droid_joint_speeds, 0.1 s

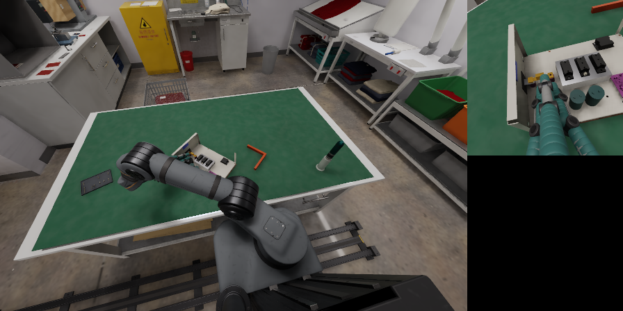R joints -39 -23 66 82 -86 87 93, 565 293 80, 61 -62 -49, -45 -78 44, 9. Torso joints 704. Base. Camera 12 152 770, 58 -13 -80, -22 -98 0

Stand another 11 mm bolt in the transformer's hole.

[-0.08, 0.02, 0.19, -0.11, -0.17, 0.20, 0.05, 0.95, 0.000, 0.000, 0.000, 0.00]
